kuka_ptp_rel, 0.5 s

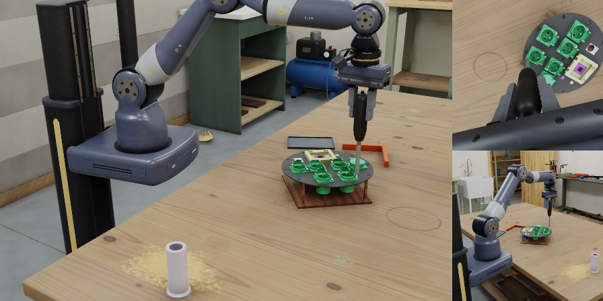R joints -2 51 42 0 86 -74, 661 18 240, 0 0 -100, -97 26 0, 31. Torso joints 467. Base. Camera 859 -1240 652, -37 85 -38, 92 39 -2

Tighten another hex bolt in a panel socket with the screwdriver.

PTP_REL {A1 0.02, A2 0.08, A3 0.72, A4 0.00, A5 -0.80, A6 -0.02}
GRIP(0.0)
